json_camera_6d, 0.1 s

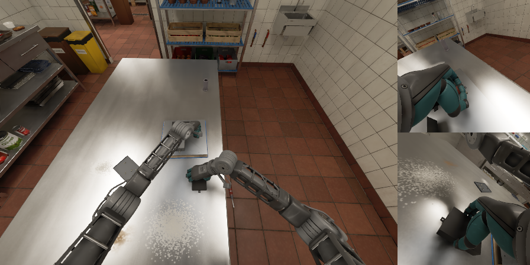R 3 237 669, 0 55 84, -100 2 -2, 62, tips 15 10 124, 21 87 126, 4 87 125, -12 88 121. L 4 11 804, 25 56 79, -18 83 -53, 0, tips 17 -39 106, 19 -52 108, 7 -45 62, -10 -43 56. Base. Head 0 57. Camera 1481, 0 -55 -84
{"right": {"position": [0.003, 0.237, 0.669], "rotation": [0.029, 0.837, -0.547, -1.000, 0.024, -0.016], "gripper": 0.062, "thumb": [0.015, 0.010, 0.124], "index": [0.021, 0.087, 0.126], "middle": [0.004, 0.087, 0.125], "ring": [-0.012, 0.088, 0.121]}, "left": {"position": [0.004, 0.011, 0.804], "rotation": [0.952, 0.013, -0.306, -0.180, 0.831, -0.527], "gripper": 0.000, "thumb": [0.017, -0.039, 0.106], "index": [0.019, -0.052, 0.108], "middle": [0.007, -0.045, 0.062], "ring": [-0.010, -0.043, 0.056]}, "base": [0.000, 0.000, 0.000], "head": [-0.002, 0.988]}

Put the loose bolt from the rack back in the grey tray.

{"right": {"position": [0.003, 0.236, 0.669], "rotation": [0.029, 0.837, -0.547, -1.000, 0.025, -0.015], "gripper": 0.047, "thumb": [0.015, 0.028, 0.122], "index": [0.021, 0.078, 0.126], "middle": [0.004, 0.079, 0.123], "ring": [-0.012, 0.085, 0.121]}, "left": {"position": [0.000, -0.002, 0.782], "rotation": [0.951, 0.016, -0.308, -0.185, 0.830, -0.526], "gripper": 0.000, "thumb": [0.018, -0.044, 0.104], "index": [0.021, -0.045, 0.102], "middle": [0.007, -0.045, 0.062], "ring": [-0.010, -0.042, 0.056]}, "base": [0.000, 0.000, -0.001], "head": [-0.001, 0.988]}
